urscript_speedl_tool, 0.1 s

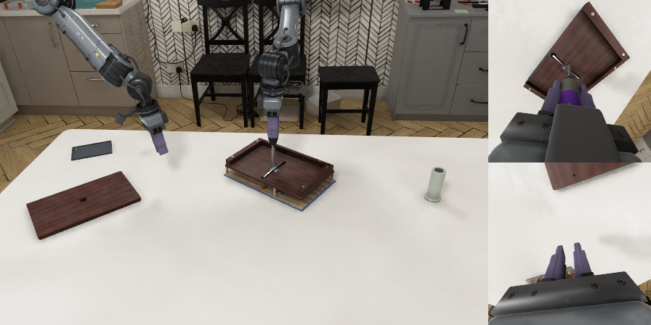R -292 674 1146, 17 98 -11, -47 18 87, 20. L 61 628 1152, 0 100 0, 15 0 99, 35. Base. Camera 812, -3 54 84, 100 5 0

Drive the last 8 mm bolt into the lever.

speedl(in_tool([0.000, 0.000, 0.000, 0.00, 0.00, 0.00]), a=5) # right
rq_move(202) # right
speedl(in_tool([0.001, 0.002, 0.037, 0.00, 0.00, 0.00]), a=5) # left
rq_move(187) # left
set_base([0.000, 0.000, 0.00])
